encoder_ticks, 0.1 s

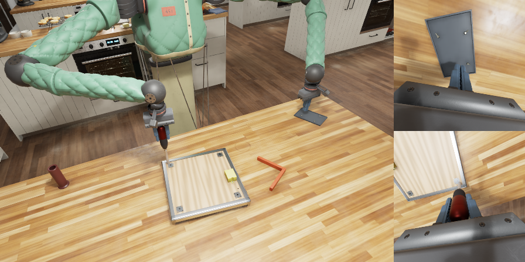R joints 65 57 -83 119 -109 83 -108, 636 -257 196, 0 0 -100, -17 -98 0, 32. L joints 60 78 -96 108 70 -58 37, 567 550 45, 0 0 -100, 3 -100 0, 2. Torso joints 818. Base. Camera 1390 -357 821, -74 24 -63, 36 93 -7
2785,2702,1100,3402,805,2998,818,32,2730,2934,952,3273,2850,1385,2474,2,818,0,0,2048

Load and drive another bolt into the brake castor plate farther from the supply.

2782,2700,1098,3400,800,2996,818,0,2730,2934,952,3273,2850,1385,2474,0,818,0,0,2048
